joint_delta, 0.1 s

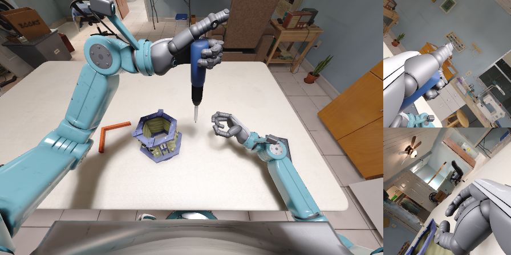R joints 4 21 -10 113 104 -40 15, 438 -68 158, -9 99 10, 100 9 0, 3, tips 17 33 106, 18 61 108, 7 43 74. L joints 59 22 -35 116 100 -53 65, 389 -54 404, -64 -77 0, -76 64 4, 0, tips 66 -94 80, 22 -45 80, 5 -40 77. Torso joints 241. Base. Head 0 55. Camera 168 0 524, 57 0 -82, 0 -100 0

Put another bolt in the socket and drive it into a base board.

R482623532569414524626499t500500500i499500500m500500500 L460543558498615430417500t497498500i500499496m500499495
